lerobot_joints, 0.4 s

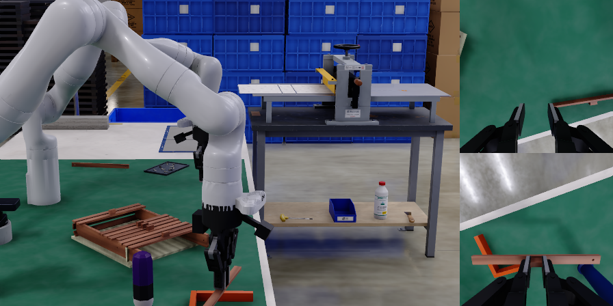R joints -20 44 -4 76 3 60 -3, 595 -503 124, 0 0 -100, -33 -94 0, 17. L joints 42 51 62 94 -49 67 -127, 553 267 108, 0 0 -100, 35 94 0, 37. Camera 585 -1731 669, 2 97 -24, 100 -2 0
{"right_j1.pos": -20.2, "right_j2.pos": 43.8, "right_j3.pos": -4.0, "right_j4.pos": 76.2, "right_j5.pos": 3.3, "right_j6.pos": 60.2, "right_j7.pos": -3.4, "right_grip.pos": 20, "left_j1.pos": 42.0, "left_j2.pos": 50.8, "left_j3.pos": 62.4, "left_j4.pos": 94.0, "left_j5.pos": -48.5, "left_j6.pos": 66.5, "left_j7.pos": -126.7, "left_grip.pos": 43}

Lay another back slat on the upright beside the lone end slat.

{"right_j1.pos": -15.2, "right_j2.pos": 40.1, "right_j3.pos": -11.1, "right_j4.pos": 84.3, "right_j5.pos": 8.2, "right_j6.pos": 56.4, "right_j7.pos": 7.8, "right_grip.pos": 13, "left_j1.pos": 29.4, "left_j2.pos": 55.7, "left_j3.pos": 62.1, "left_j4.pos": 85.1, "left_j5.pos": -50.9, "left_j6.pos": 70.3, "left_j7.pos": -127.4, "left_grip.pos": 43}
